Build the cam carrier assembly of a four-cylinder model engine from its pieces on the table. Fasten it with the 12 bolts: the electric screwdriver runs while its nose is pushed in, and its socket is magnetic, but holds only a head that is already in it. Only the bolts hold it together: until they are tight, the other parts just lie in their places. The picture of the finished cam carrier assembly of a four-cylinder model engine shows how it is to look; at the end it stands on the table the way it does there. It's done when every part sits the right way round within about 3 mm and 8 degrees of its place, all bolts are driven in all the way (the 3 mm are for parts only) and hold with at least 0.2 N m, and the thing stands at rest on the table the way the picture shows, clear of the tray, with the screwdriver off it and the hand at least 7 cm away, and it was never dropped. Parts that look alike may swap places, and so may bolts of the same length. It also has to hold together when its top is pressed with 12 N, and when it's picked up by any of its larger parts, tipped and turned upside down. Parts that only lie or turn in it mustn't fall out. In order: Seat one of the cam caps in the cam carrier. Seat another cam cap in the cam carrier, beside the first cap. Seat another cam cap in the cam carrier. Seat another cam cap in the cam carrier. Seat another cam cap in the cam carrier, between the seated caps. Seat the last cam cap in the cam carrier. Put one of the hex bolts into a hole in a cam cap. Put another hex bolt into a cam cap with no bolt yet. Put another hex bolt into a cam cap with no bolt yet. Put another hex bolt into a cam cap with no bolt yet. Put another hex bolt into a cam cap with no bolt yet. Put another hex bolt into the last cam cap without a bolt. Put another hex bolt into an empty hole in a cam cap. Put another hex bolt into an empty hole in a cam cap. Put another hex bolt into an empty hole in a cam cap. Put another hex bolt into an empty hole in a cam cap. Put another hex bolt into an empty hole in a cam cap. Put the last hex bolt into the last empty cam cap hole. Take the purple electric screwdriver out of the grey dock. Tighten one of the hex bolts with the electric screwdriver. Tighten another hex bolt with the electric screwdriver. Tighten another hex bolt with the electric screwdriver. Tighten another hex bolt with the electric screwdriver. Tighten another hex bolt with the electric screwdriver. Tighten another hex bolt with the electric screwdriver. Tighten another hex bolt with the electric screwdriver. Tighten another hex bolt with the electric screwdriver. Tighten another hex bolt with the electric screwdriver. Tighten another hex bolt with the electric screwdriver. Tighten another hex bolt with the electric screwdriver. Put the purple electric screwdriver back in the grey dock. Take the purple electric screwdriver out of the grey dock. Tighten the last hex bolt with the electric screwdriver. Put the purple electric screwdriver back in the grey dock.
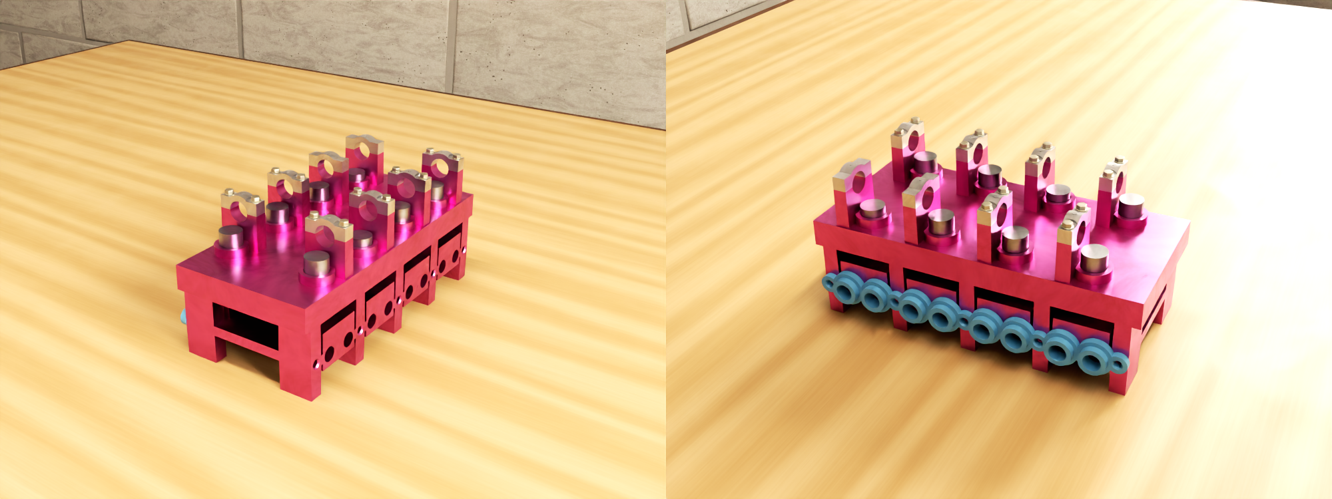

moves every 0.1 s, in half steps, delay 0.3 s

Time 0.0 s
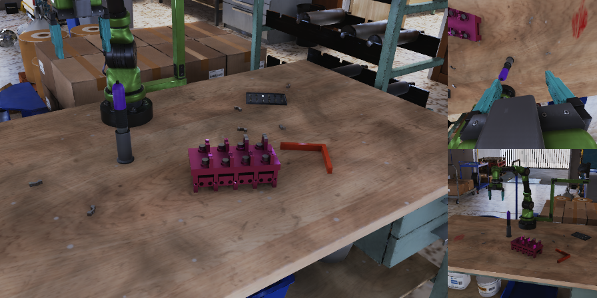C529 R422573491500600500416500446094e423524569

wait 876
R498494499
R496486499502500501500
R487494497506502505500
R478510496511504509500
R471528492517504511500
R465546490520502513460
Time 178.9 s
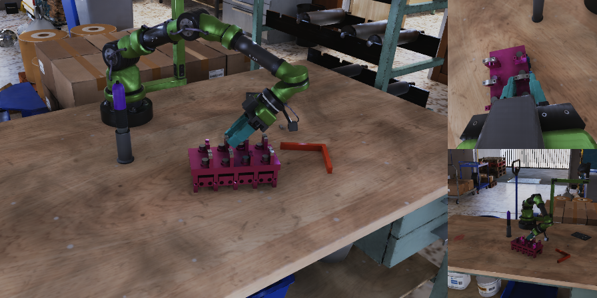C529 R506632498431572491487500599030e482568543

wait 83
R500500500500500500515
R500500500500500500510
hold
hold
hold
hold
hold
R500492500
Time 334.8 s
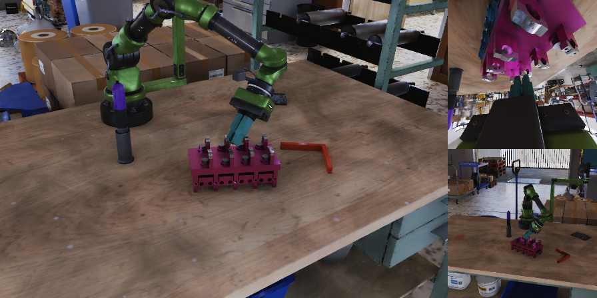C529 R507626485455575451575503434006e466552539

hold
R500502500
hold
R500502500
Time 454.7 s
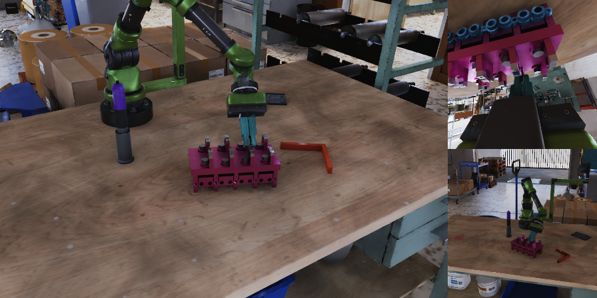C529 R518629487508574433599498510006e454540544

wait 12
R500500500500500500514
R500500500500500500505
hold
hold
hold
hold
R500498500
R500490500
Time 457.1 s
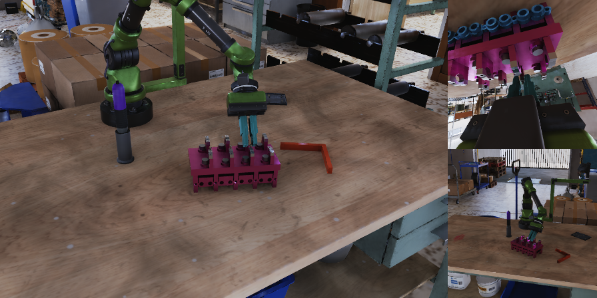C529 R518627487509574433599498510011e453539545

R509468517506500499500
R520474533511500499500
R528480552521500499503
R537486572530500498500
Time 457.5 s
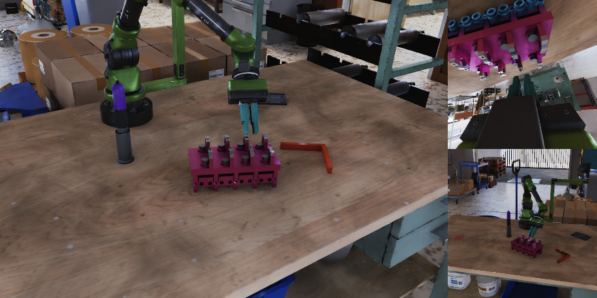C529 R519619489509575435599497510011e450536548

R544492590534502496500e506506492
R548500601535502497496
R548506604535502497500
R547508605534500496500
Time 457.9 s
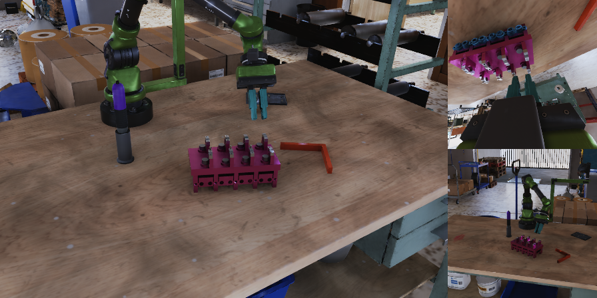C529 R527615504510586451599493509014e451536548

R543512604532500497500
R540512605532500497500
R539512606531500496500
R536514607530502498500
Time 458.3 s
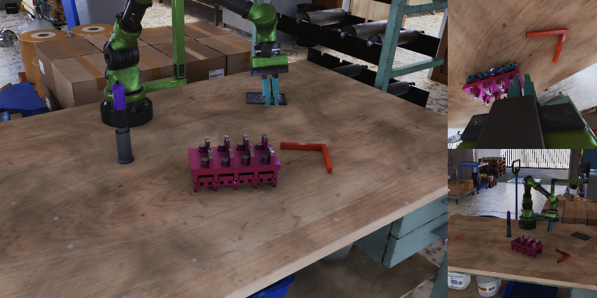C529 R537617527512596474599490506011e456539547

R536516607530502498500
R533518607530500498500
R530520607530500498500
R528522608530502498500
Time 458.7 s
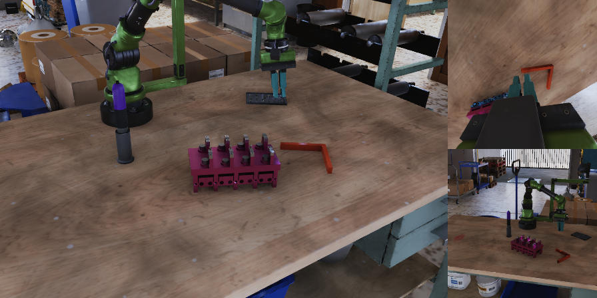C529 R545620550513599496599487502011e462543547

R526522607530502498500e532532492
R524522605528502497500
R523524607528502497500
R519528609530502498500
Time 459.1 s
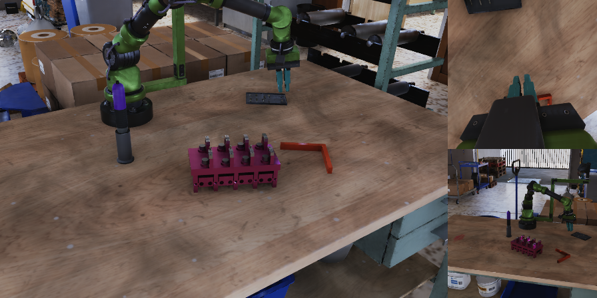C529 R551625574514597518599486499011e469549547

R516530606528504499500
R513532604528504499500
R511534603528504499500
R511538600528506499500
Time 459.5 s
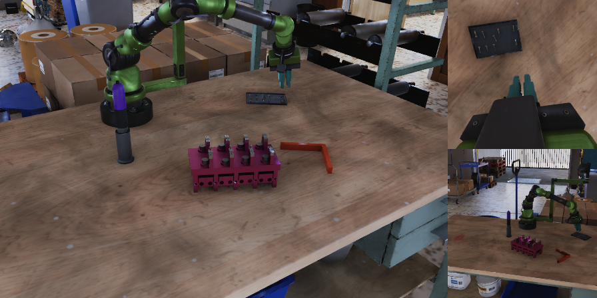C529 R555631600516590540599486493011e477557547

R508540597528506499500
R507540579523506500500
R506538558518504499500
R503534535511502499500
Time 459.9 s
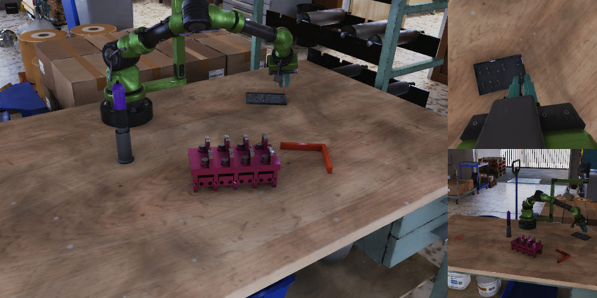C529 R557639619517582555598488487011e485566549

R501530518
R501526508
R502518501500500500500
R500510500
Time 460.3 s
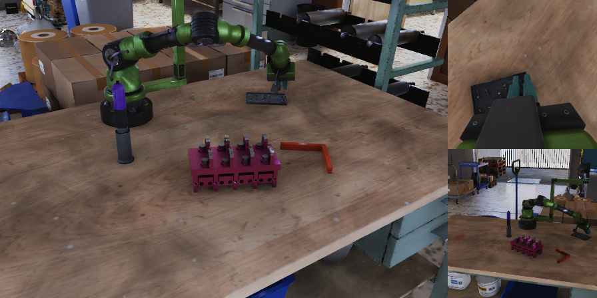C529 R557646629519576562598489484011e489574550

hold
hold
hold
hold
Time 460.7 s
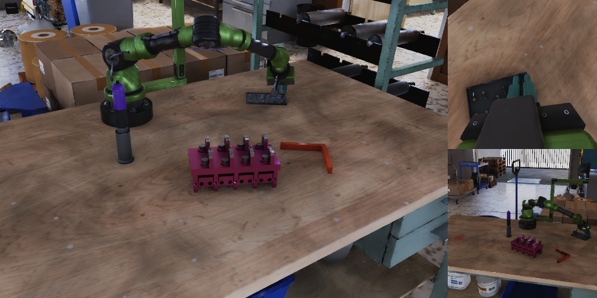C529 R558649629519576562598489484011e490575550

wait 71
R500504500
R500508500500502500500
R500512500
R500510500
R500508500
R501506498
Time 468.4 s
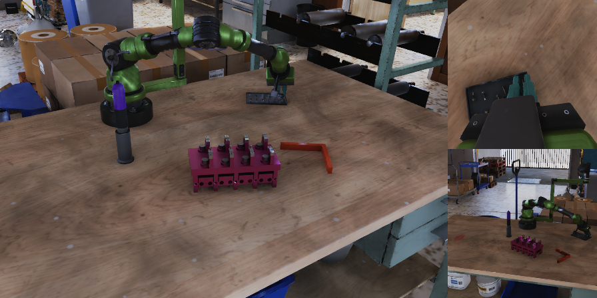C529 R558650629519576562598489483011e490576550

hold
R500502500
hold
hold
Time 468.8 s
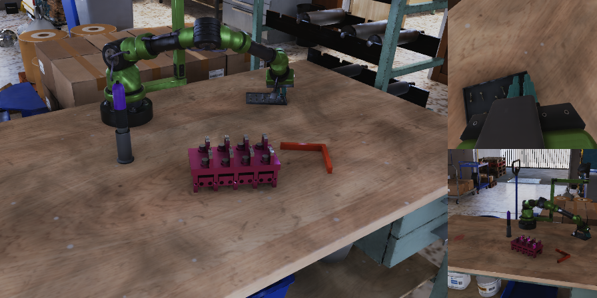C529 R558651629519576562598489483011e490577550

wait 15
R500500500500500500490
hold
hold
hold
hold
hold
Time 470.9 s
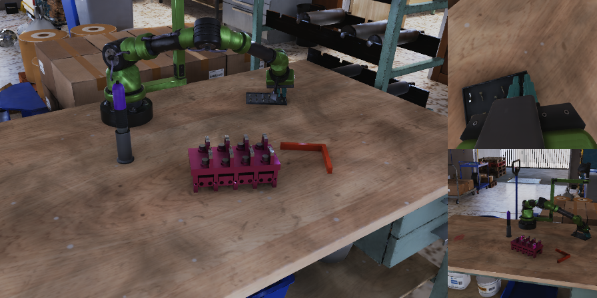C529 R558652629519576562598489483007e490577551

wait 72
R500496500
R500486500
R498476499
R499468494
R498462486499500502500
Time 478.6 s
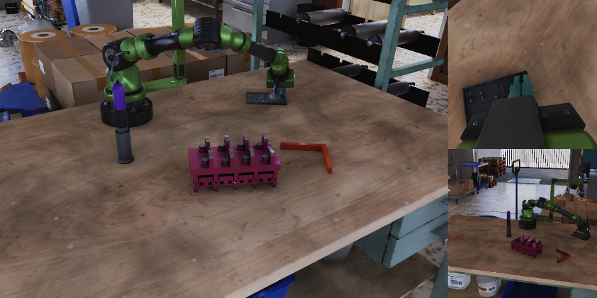C529 R558650629519576562598489483006e490576551

R495460468491500505500
R489460449481500508500
R485460425473500512500
R482460410469500514500
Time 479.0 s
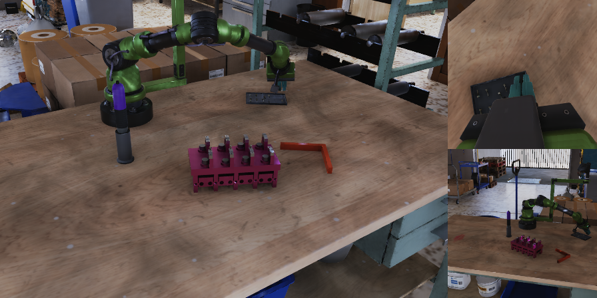C529 R557643625518578559598490483006e487570550

R478462402469502514500
R474466401471504515500e469460501
R469470400471506515500
R468472399471506515500
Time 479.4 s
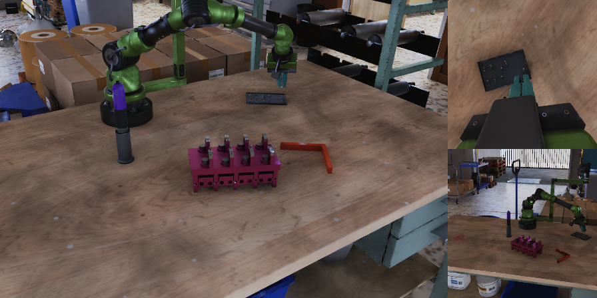C529 R553634607511590541599495484006e480558551

R463472398471506515500
R460474398471508515500
R458476398471510515500
R456478400472510516500
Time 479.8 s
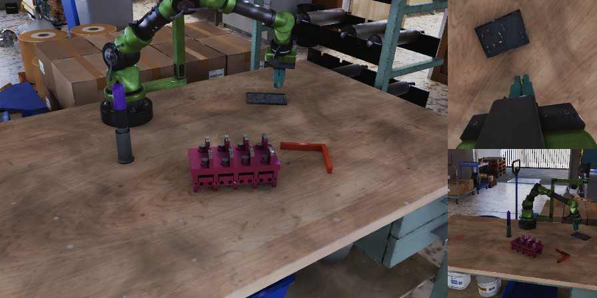C529 R546627585502598521598502480006e473550552

R454480400472512516500
R452482402472514516500
R449482402473514515500
R447484403473516515500
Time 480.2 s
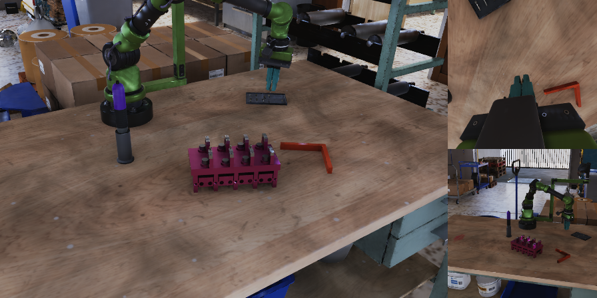C529 R537622563492600500595507471006e467544553

R445484404472516513500
R443486407473518515500
R439486409473520515500e484492495
R436488410473522515500
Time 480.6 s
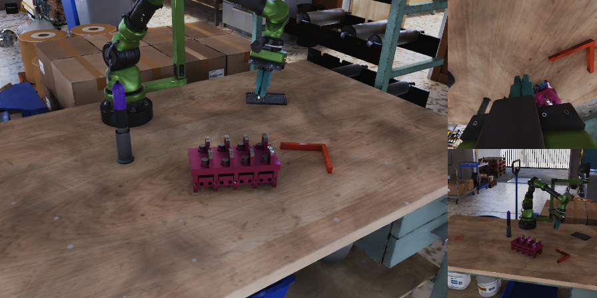C529 R524618540480596480589510456006e462540554

R436490412473522515500
R434494416472524513500
R431500416473526512500
R433504423475528513500
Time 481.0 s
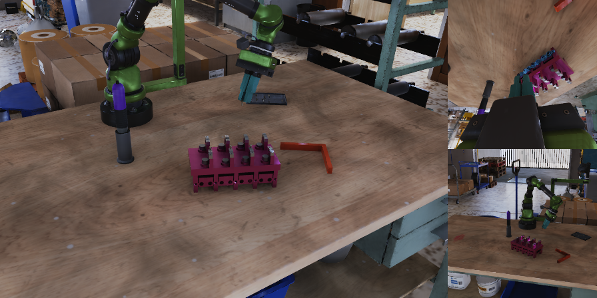C529 R512616523467589468581509442006e459538553

R440510433476528512500
R451516446480524510500
R464520462485516506500
R477524477492510504500
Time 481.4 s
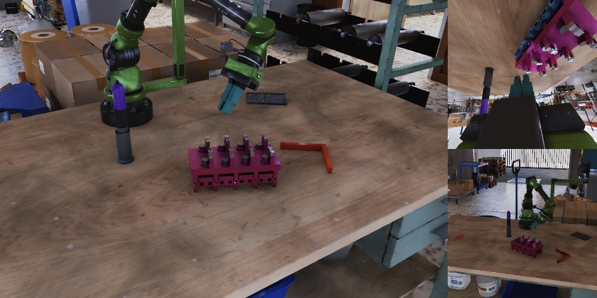C529 R497617504451577459565502424006e459539552

R490526490
R497522498
R499518502
R500514500
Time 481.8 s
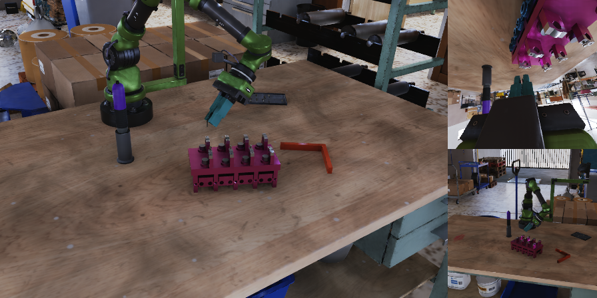C529 R493621500446573459560499420006e461541549

R500510500
R500506500
R499506502
hold
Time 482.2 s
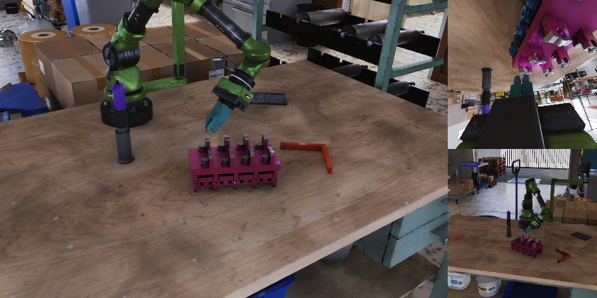C529 R492625500446574459560500420006e461542548

R500502500
hold
hold
hold
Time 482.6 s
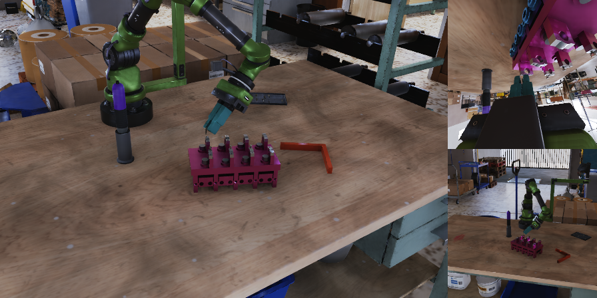C529 R492626500446574459560500420006e462543548

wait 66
R502502501
R503506502
R503508502
R503506500
R500504500
hold
R500502500
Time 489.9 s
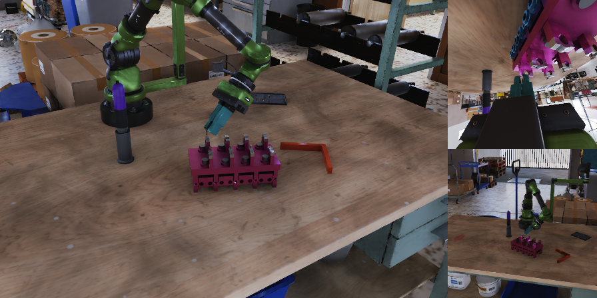C529 R493627501446574459560500420006e462543547

hold
R500502500
hold
R500502500
R500502500
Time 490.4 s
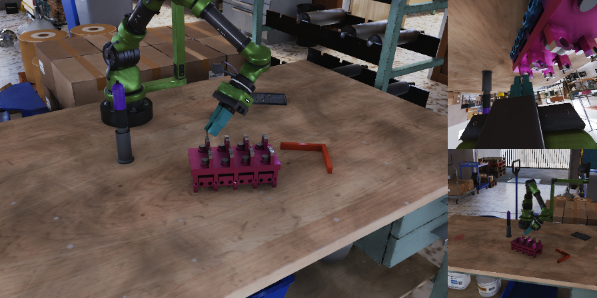C529 R493627501446574459560500420006e462543547

R500502500
hold
hold
hold
hold
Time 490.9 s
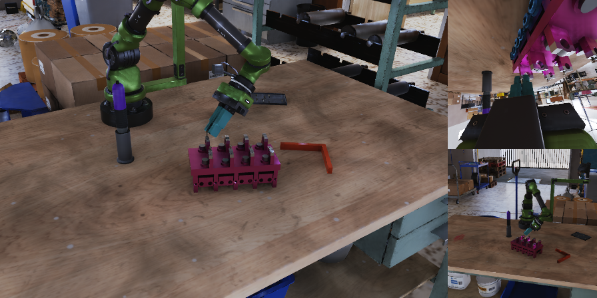C529 R493628501446574459560500420006e463544547

hold
hold
hold
hold
hold
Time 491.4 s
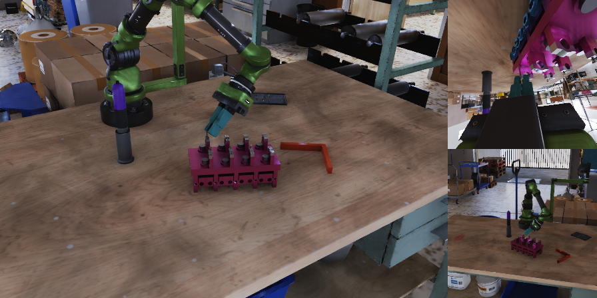C529 R493628501446574459560500420006e463544547

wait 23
R500502500
R500504500
R500506500
R500506500
R500506500
R500504500
hold
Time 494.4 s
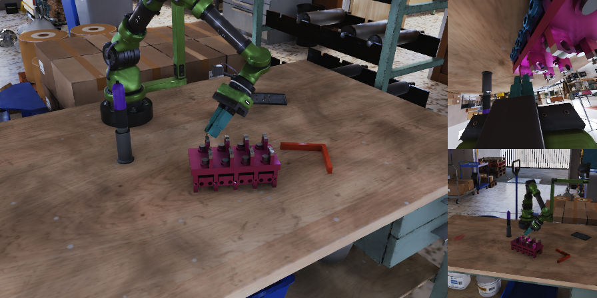C529 R493629501446574459560500420006e463544547

R500502500
hold
hold
hold
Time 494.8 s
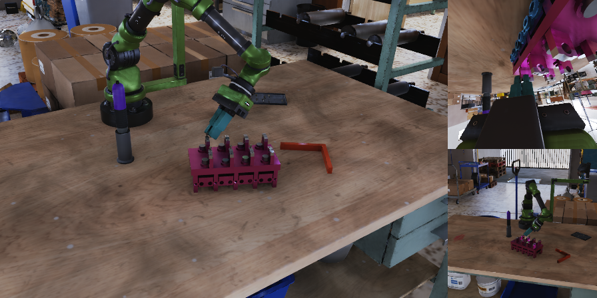C529 R493629501446574459560499420006e463544547

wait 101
R500500500500500500515
R500500500500500500506
hold
hold
R500498500
R500486500
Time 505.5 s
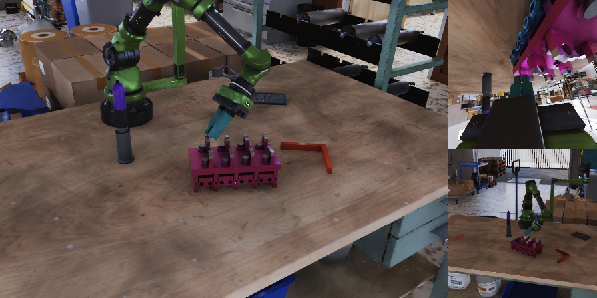C529 R493630501446574459560500420016e463544547

R500474500
R500464500e486488505
R500460503
R505464506
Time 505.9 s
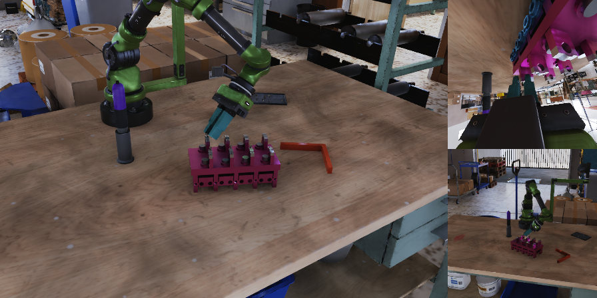C529 R493628501446574459560500420012e462543547

R512470514506498499500
R517476524514492498500
R526482535524488496503
R538488552532484495500
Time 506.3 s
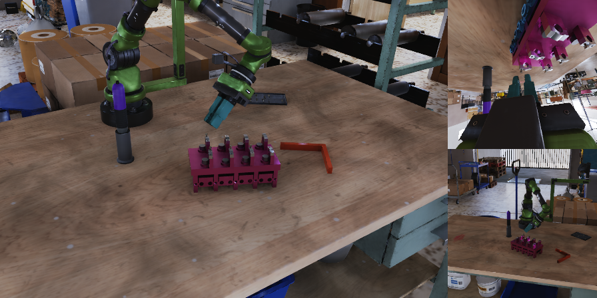C529 R494620502446574459560500420012e460541549

R549494571538480494500
R554500587542478492500
R553504595543478490503
R552508596540480491495
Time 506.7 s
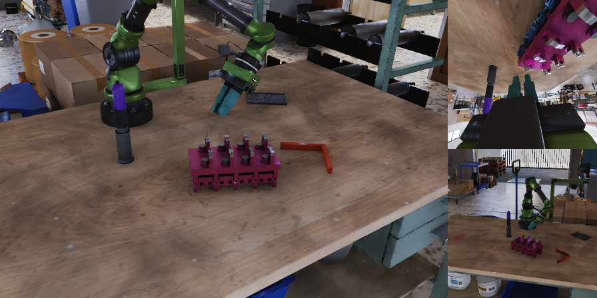C529 R500616511453583470568513428012e459539551

R548510598537482491500
R545512601536482490500
R542512602535484487505
R538516601534484489500e509512489
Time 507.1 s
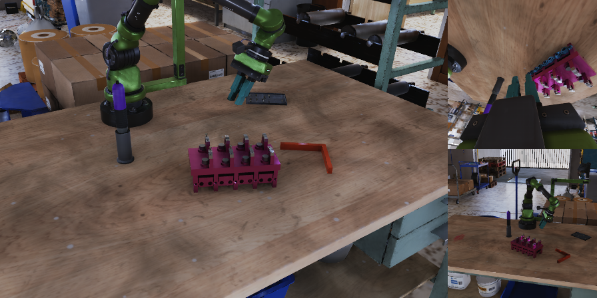C529 R512617532461592490580528446015e462541551

R534518603533486487500
R532520601531488486500
R530520602530488488500
R526522604530488488500
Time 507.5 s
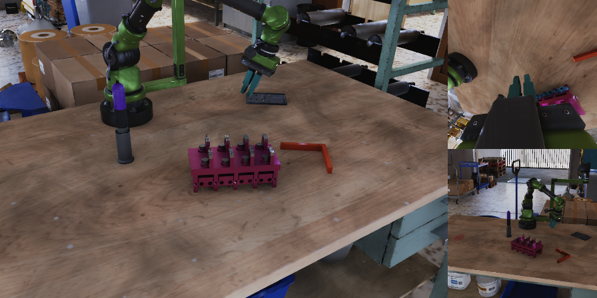C529 R520620554469595509588532465010e464543550

R523522607528490487500
R519524606528490487500
R516524604525492487500
R512528601525494487500
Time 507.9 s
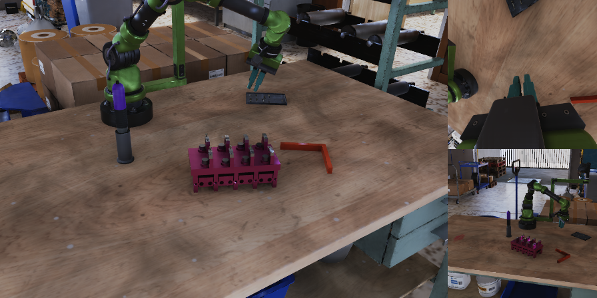C529 R526625576476593528593530481010e468547549

R510532601525494487500
R505534601524496486500
R502538598524496486500
R499542596521496486500
